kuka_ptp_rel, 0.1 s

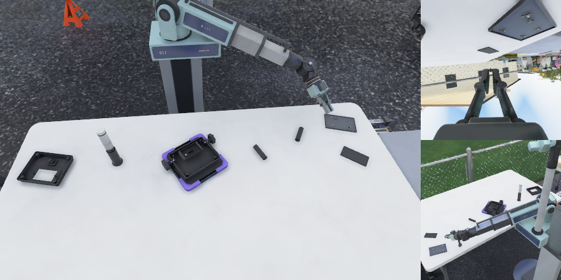R joints -68 73 118 112 -65 -40 -93, 483 697 110, 79 38 -48, -39 92 8, 6. Torso joints 685. Base. Camera 1258 71 949, -61 5 -79, 9 100 0

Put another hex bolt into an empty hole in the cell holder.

PTP_REL {A1 1.05, A2 0.61, A3 -6.2, A4 -6.2, A5 2.78, A6 -1.63, A7 -1.50}
GRIP(6.5)
